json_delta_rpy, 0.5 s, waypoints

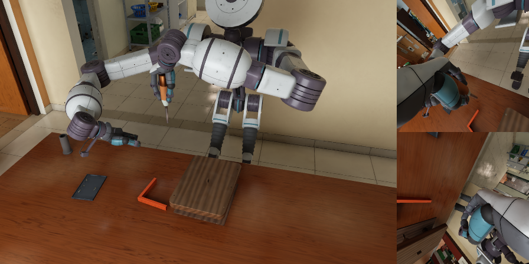R 589 -280 194, -22 92 -32, -80 -35 -48, 0, tips 24 49 133, 28 65 135, 9 55 83. L 521 -184 395, 5 4 -100, 57 82 6, 25, tips 21 -34 153, 33 -80 154, 9 -78 154. Base. Camera 1537 259 971, -79 -24 -56, -28 96 -2

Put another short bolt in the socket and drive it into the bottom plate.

{"right": {"position": {"x": -42.6, "y": 55.8, "z": 33.4}, "rotation": {"roll": 3.6, "pitch": 29.8, "yaw": -0.1}, "thumb": {"thumb_x": 0.9, "thumb_y": 2.2, "thumb_z": -1.5}, "index": {"index_x": 0.8, "index_y": -2.0, "index_z": -1.5}, "middle": {"middle_x": 0.0, "middle_y": 0.0, "middle_z": 0.1}}, "left": {"position": {"x": -0.4, "y": 0.0, "z": 1.2}, "grip": 0.08, "thumb": {"thumb_x": 2.9, "thumb_y": -23.0, "thumb_z": -6.9}, "index": {"index_x": -2.4, "index_y": 15.1, "index_z": -4.9}, "middle": {"middle_x": -0.1, "middle_y": 8.4, "middle_z": -3.1}}}
